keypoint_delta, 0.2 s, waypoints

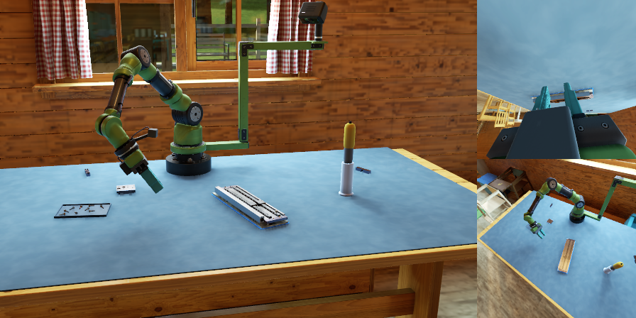R -237 485 1404, 57 82 4, -24 11 96, 30. Camera 570, 0 28 96, 100 0 0

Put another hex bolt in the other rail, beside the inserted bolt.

R459499508476515490477515490
